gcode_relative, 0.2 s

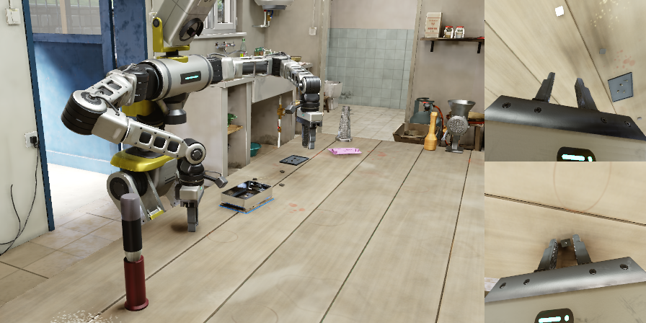R 301 -295 12, 0 -1 -100, 39 -92 1, 30. L 431 259 132, 1 0 -100, -71 70 -1, 40. Base. Camera 967 -1302 553, -44 85 -29, 89 46 1

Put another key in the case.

T1 G91 G1 X-0.4 Y-0.1 Z2.5 A0.1 B0.1 C0.2 S30.3
